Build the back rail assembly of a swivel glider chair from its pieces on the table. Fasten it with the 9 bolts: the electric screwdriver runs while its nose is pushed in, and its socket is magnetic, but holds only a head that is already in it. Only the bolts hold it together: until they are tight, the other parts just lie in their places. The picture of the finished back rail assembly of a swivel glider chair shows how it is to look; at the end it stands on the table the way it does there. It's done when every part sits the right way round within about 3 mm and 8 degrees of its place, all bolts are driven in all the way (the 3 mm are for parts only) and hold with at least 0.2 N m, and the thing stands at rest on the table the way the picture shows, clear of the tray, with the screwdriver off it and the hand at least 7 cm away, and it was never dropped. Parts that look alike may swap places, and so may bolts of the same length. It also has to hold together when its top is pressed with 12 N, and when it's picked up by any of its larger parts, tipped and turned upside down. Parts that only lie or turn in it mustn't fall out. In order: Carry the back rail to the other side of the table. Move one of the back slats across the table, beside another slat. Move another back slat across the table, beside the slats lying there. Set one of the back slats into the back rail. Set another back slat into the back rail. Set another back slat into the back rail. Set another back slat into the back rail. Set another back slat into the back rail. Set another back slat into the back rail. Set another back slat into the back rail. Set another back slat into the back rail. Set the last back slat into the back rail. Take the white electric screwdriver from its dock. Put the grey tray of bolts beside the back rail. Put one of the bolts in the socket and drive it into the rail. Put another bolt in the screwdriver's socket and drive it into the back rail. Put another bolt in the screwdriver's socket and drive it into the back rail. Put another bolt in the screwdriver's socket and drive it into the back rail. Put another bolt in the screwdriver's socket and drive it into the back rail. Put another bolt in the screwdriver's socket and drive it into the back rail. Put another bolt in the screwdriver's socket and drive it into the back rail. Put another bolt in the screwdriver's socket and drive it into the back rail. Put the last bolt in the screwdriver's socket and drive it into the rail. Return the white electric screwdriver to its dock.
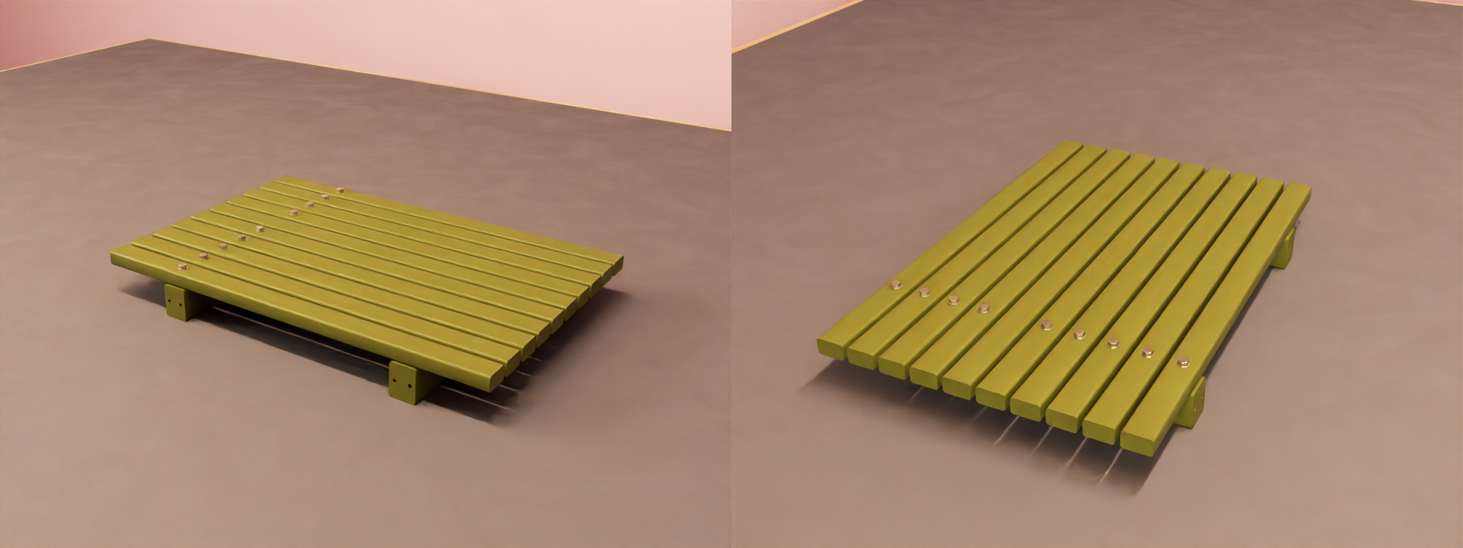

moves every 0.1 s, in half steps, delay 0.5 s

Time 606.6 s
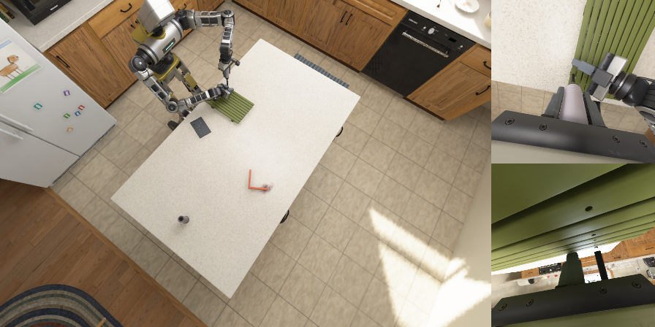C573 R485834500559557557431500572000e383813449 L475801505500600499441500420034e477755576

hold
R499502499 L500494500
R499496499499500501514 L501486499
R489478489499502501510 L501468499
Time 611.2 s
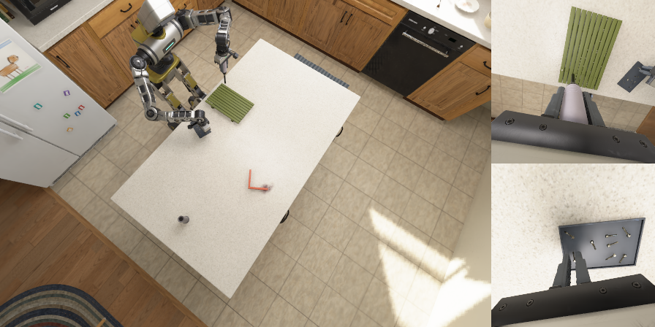C573 R436841414499600500435500576010e364790418 L472774492500600499440500420034e473739561

hold
hold
hold
hold
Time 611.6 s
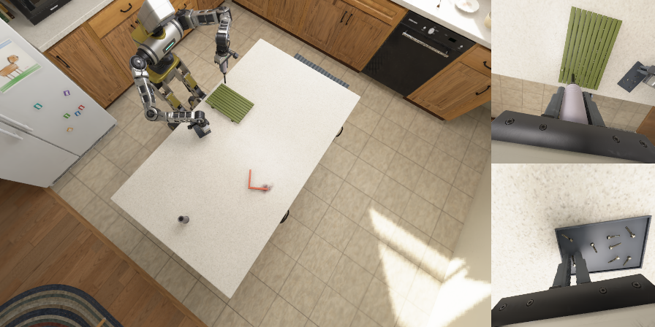C573 R435844414500600499438500578010e363791418 L472774492500600499440500420034e473739561

hold
hold
hold
hold
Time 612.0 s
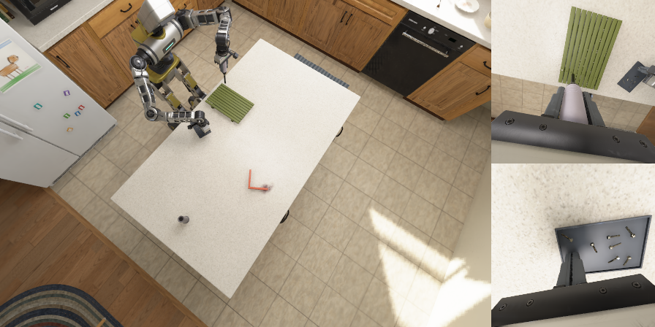C573 R435844414500600499438501578002e363791418 L472774492500600499440500420034e473739561

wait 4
R500494503
R500470506e502484493
R505448517504500496500
R516444545519498482500
R527452574530496468500
R535458588537496461500
R540464595539496460500
R542470601539496457500
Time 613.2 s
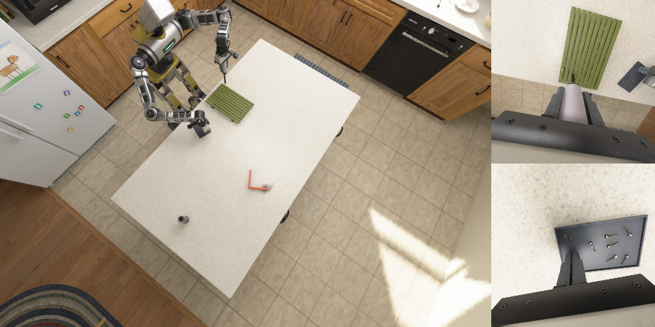C573 R436840415501600500438501578002e363789417 L472774492500600499440500420034e473739561

R542474604539498457500e473536515
R541476602539498457500
R541478602539498454500
R541482602539498454500
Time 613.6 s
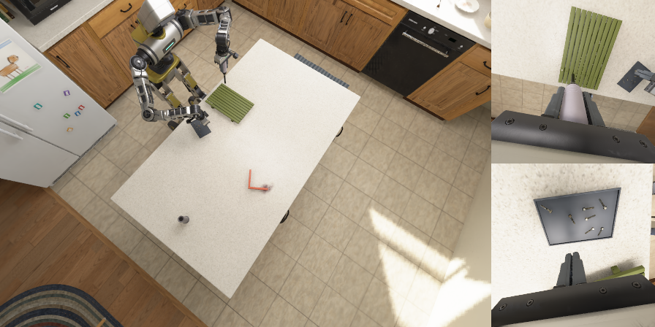C573 R441831429520596519436498577002e358791417 L472774492500600499440500420034e473739561

R541486600539498454500
R540492598539498454500
R537494592536498457500 L500502500
R537494584533500459500 L499512499
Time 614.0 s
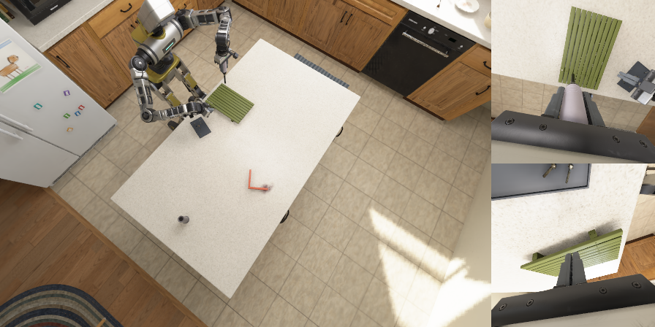C573 R450824451547576545434497575002e353799421 L472774492500600499440500420034e473739561

R537494573527500468500 L499522499501498501500
R533500557516500482500 L500524500
R528504543 L500516500e501502504
R521506530 L499506501
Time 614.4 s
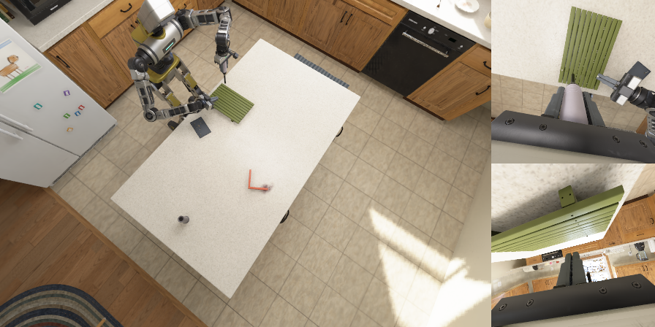C573 R458821474566539564431498573002e351813432 L472774492500600499440500420034e473739561

R515504519
R508502509
hold
hold
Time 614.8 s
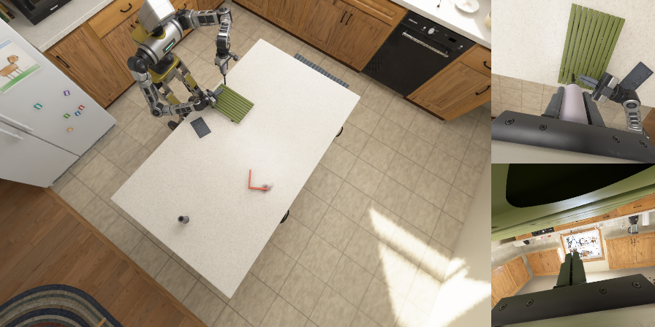C573 R467820491572509569431500572002e356825449 L472779492500600500441500419034e473741562

hold
hold
hold
hold
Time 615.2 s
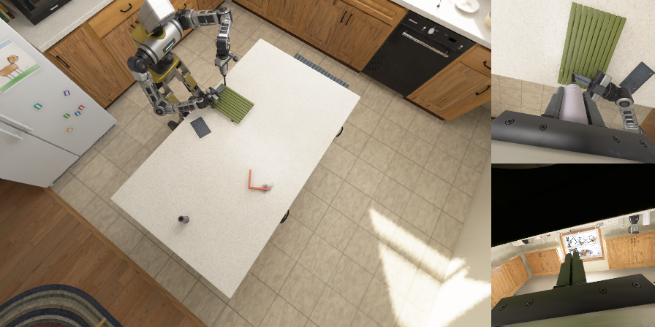C573 R470821494572509569431500572002e359825450 L472779492500600500441500419034e473741562

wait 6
L496504501
L490512507
L489518508
L491520506
L494516503
L499510501
L500506500
L500504500
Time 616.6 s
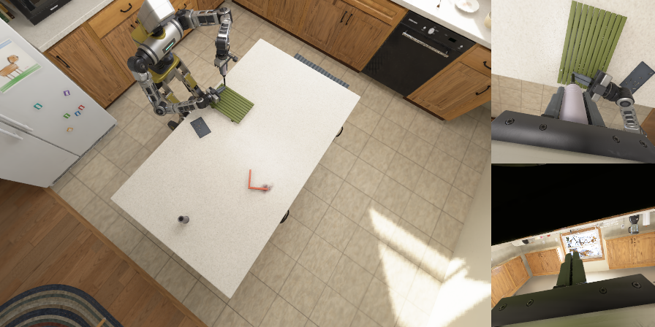C573 R470821494572510569431500572002e359825450 L471781492500600500441500419034e474742563

L499504501
hold
hold
hold
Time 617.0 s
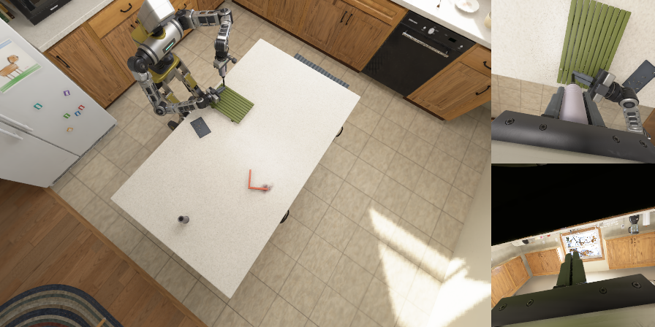C573 R470821494572510569431500572002e359825450 L470785493500600500441500419034e474744564

hold
hold
hold
L500504500
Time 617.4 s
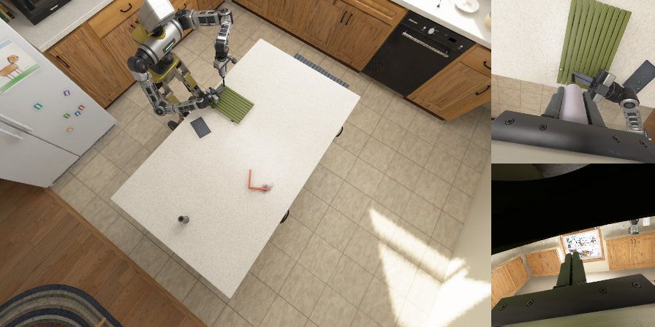C573 R470822494572510569431500572002e359825450 L470785493500600500441500419034e474744564

L500506500
L500506503
L500506503
hold
L500508500
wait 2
L499508501
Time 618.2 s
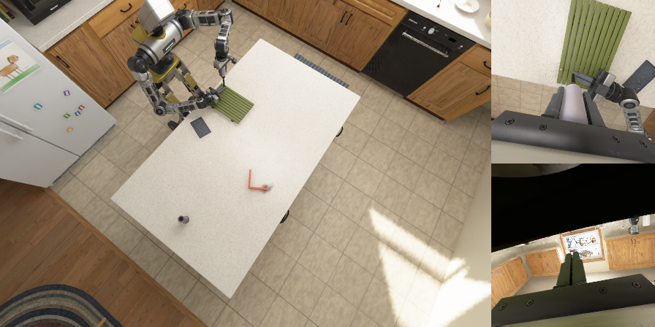C573 R470822494572510569431500572002e359825450 L470785493500600499441499419034e475744564

hold
hold
L500506500
hold
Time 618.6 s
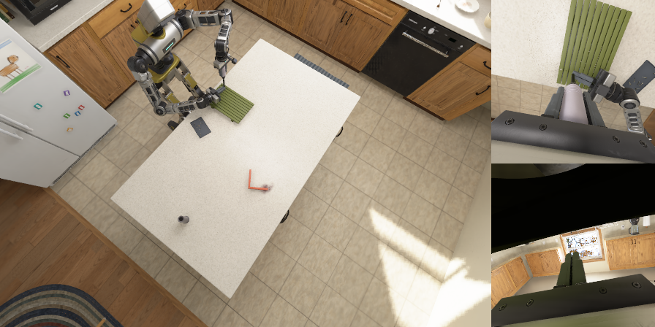C573 R470822494572510569431500572001e359825450 L470786493500600500441500419034e475744564

L500506500
L499508501
hold
hold
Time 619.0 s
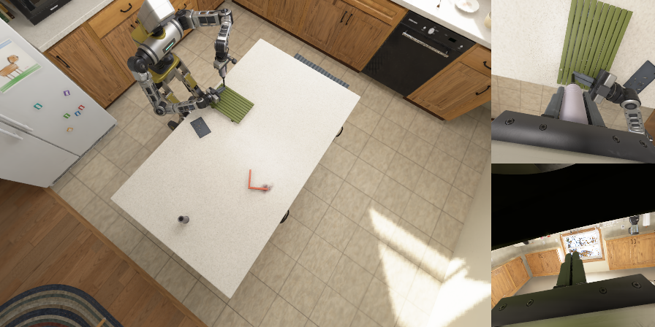C573 R470822494572510569431500572002e359825450 L470786493500600500441500419034e475744564

hold
hold
hold
hold
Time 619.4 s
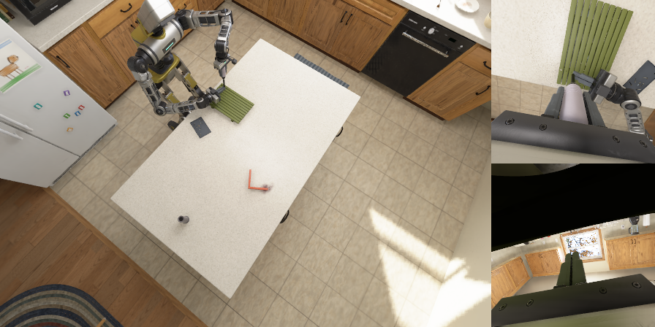C573 R470822494572510569431500572002e359825450 L470787494500600500441500419034e475745564

hold
hold
hold
L499500499
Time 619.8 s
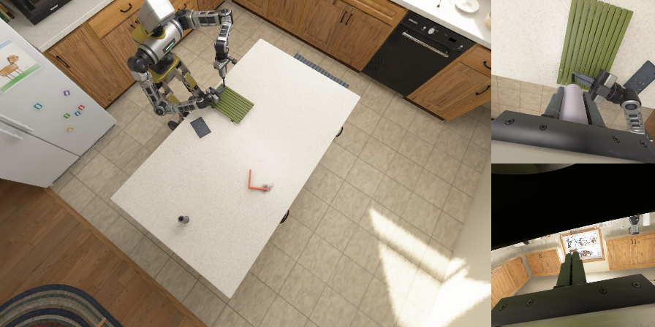C573 R470822494572510569431500572002e359825450 L470787494500600500441500419034e475745564

R500496500501500499514 L499496499
R500496500500500500511 L499496499
hold
hold
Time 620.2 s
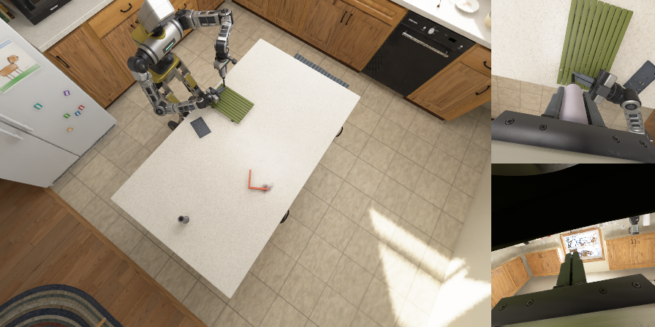C573 R470822494572510569431500572002e359825450 L470787494500600500441500419034e475745564

hold
hold
hold
R490504487497500503500
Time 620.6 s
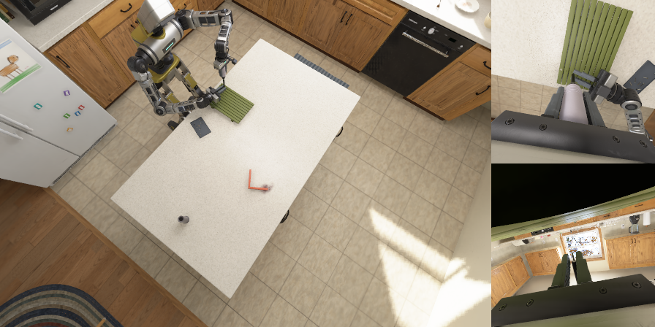C573 R470821494572510569431500572013e359825450 L470786493500600500441500419034e475745564

R481508469494500506500
R495516466484498518500
R522524479470498532500
R545526503466500536500 L510504513
R555526528468500533488 L521514530
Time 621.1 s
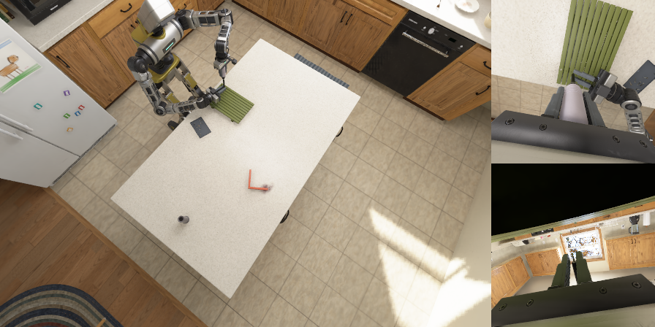C573 R470821494572510569431500572013e359825450 L470786493500600500441500419034e475744564

R550524538474500528500 L521526533
R536522532478502521500 L510538521
R521522519487500513500 L503540509500502500500
R510522507494500506500 L500530503
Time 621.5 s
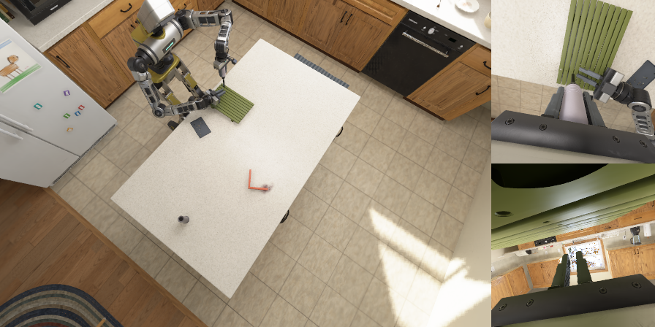C573 R470824488569528567430500572013e361819442 L470786493500600500441500419034e475744564

R503514503 L499518501
hold
hold
R500500500
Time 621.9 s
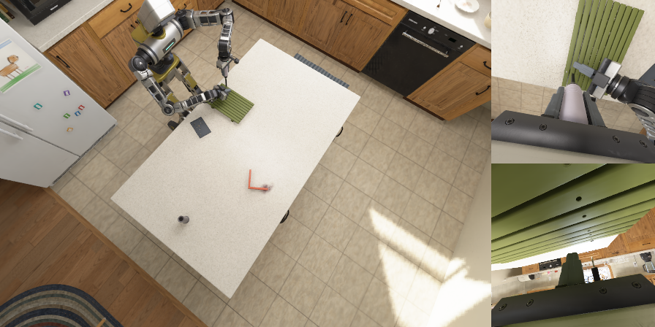C573 R481830495560556557431500572000e380811444 L473793499500600500441500419034e476749571

hold
hold
hold
hold
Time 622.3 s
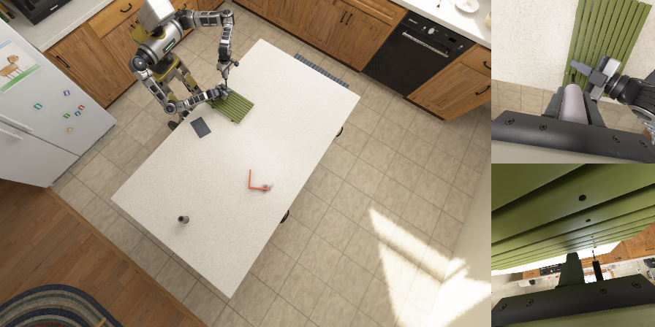C573 R482833496559558557431500572000e381812445 L473797499500600500441500420034e477750571

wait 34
L497500503
L491506506
L491508506
L497504503
L501502501
L501504501
L500506500
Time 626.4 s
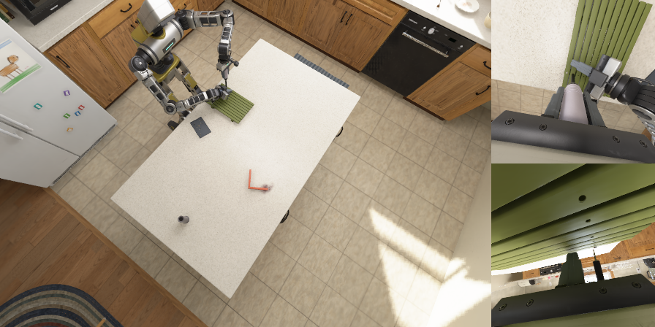C573 R482833496559558557431500572000e381812445 L473797500500600500440500420034e477751571

L499506499
L499508499
L500508500
hold
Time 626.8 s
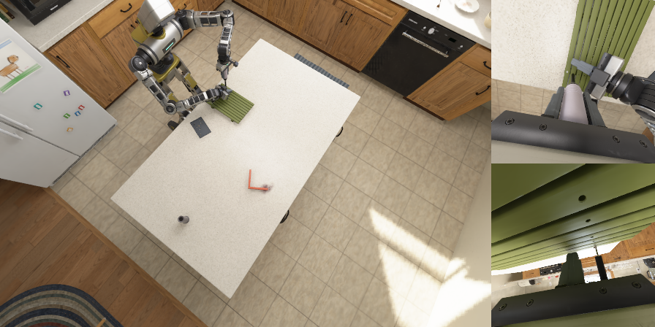C573 R482833496559558557431500572000e381812445 L472799500500600500441500420034e477751572

hold
hold
L499498501
L499502499
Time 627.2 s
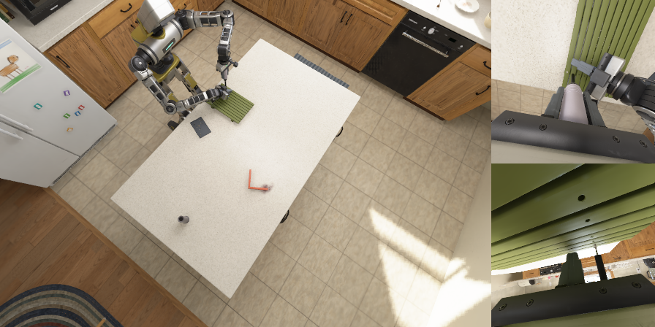C573 R482833496559558557431500572000e381812445 L472799500500600500441500420034e477752572

L499504499
hold
hold
hold
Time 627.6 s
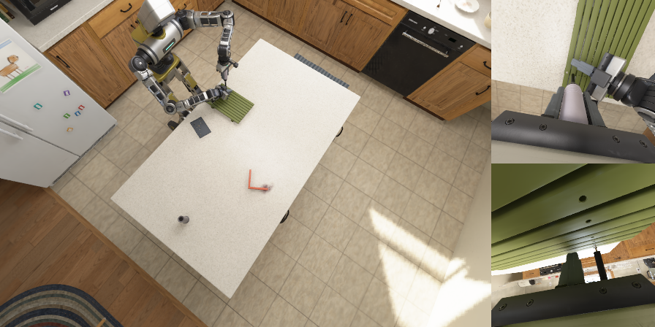C573 R482833496559558557431500572000e381812445 L472800500500600500441500420034e477752572

hold
hold
L500502500
L500506500
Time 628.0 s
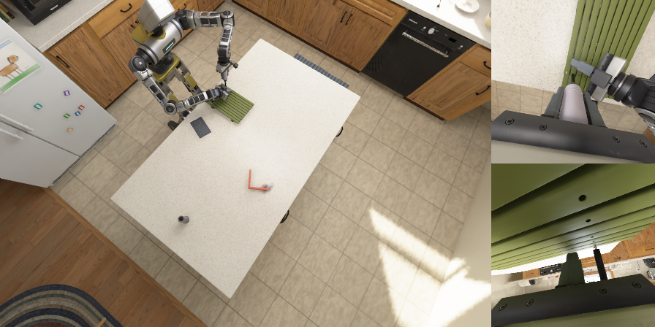C573 R482833496559558557431500572000e381812445 L472801500500600500441500420034e477753572

L501506501
hold
L500508500
hold
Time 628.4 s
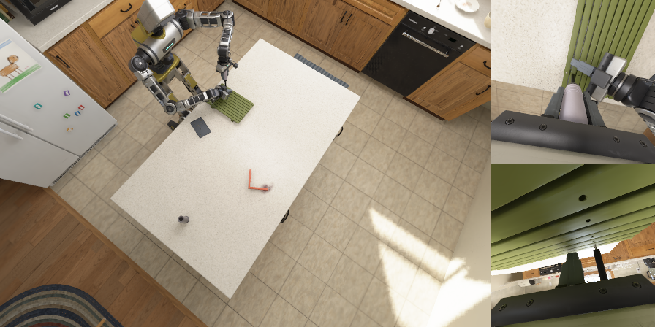C573 R482833496559558557431500572000e381812445 L472801500500600500441500420034e477753572

hold
hold
L501508501
hold
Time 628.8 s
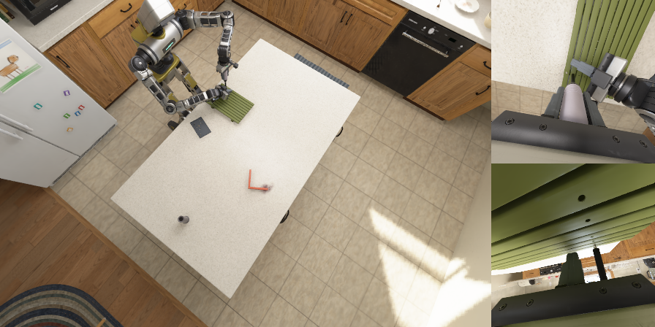C573 R482833496559558557431500572000e381812445 L472802500499600499441499420034e477753572

L500510500
hold
hold
hold
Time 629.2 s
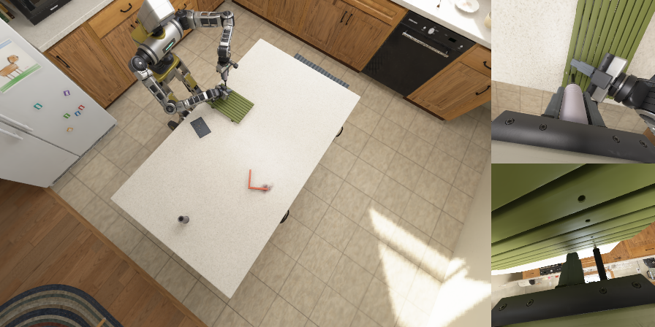C573 R482833496559558557431500572000e381812445 L472802500500600500441499420034e477753572

L499508501
L499510501
hold
L500508500
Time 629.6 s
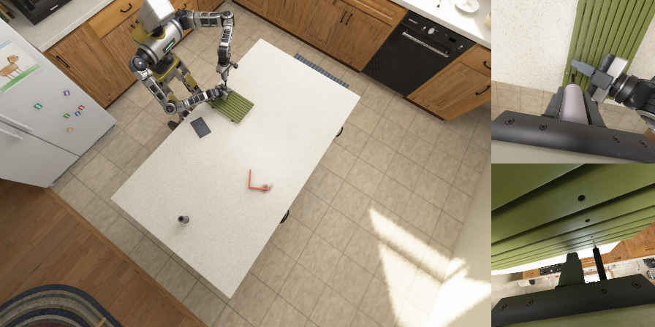C573 R482833496559558557431500572000e381812445 L472802500500600500441500420034e477753572

hold
hold
hold
hold
